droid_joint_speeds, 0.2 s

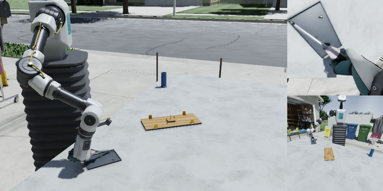R joints -21 58 79 59 -86 40, 121 -557 40, -67 48 -56, 23 -59 -78, 0, tips 35 64 102, 20 38 67, 6 35 68, -9 32 63, -23 34 57. Torso joints 430. Base. Camera 330 -1601 692, 8 93 -35, 100 -9 -1

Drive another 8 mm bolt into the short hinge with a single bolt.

[-0.04, -0.04, 0.07, -0.13, 0.09, 0.09, 1.00, 0.000, 0.000, 0.000, 0.000, 0.000, 0.000, 0.000, 0.000, 0.000, 0.000, 0.000, 0.000, 0.000, 0.000, 0.000, 0.000, 0.000, 0.000, 0.00]
